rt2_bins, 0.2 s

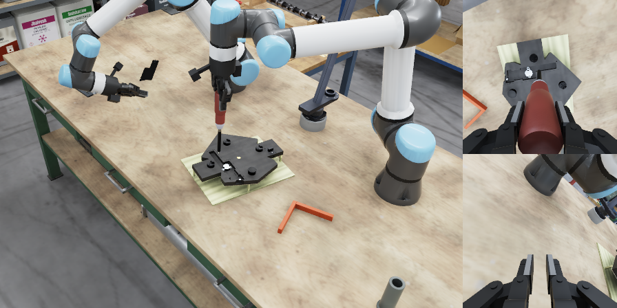R 468 -472 90, -84 31 -44, -2 80 60, 15. L 467 -17 297, 0 -2 -100, -37 -93 2, 36. Camera 1241 849 1063, -53 -55 -64, -74 67 4

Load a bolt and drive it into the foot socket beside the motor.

0 135 93 127 137 91 163 210 132 145 119 128 128 128 176
